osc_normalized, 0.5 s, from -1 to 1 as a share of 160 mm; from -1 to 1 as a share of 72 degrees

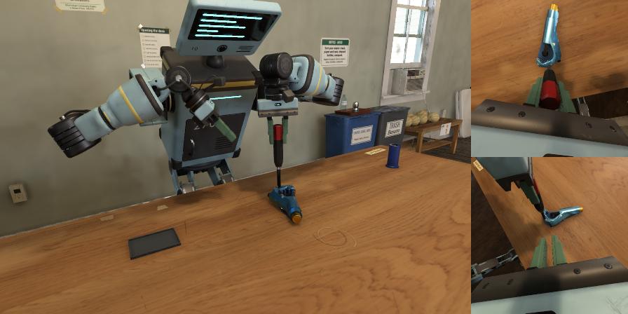R 443 -102 975, 27 58 -77, 91 -42 0, 12. L 484 34 951, 2 2 -100, -49 -87 -3, 27. Base. Camera 1115 -438 1143, -85 44 -29, 47 88 -5

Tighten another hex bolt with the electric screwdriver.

[0.000, 0.000, 0.000, 0.000, 0.000, 0.000, 0.79, -0.002, 0.001, 0.001, 0.000, 0.000, 0.000, 0.97, 0.000, 0.000, 0.000]
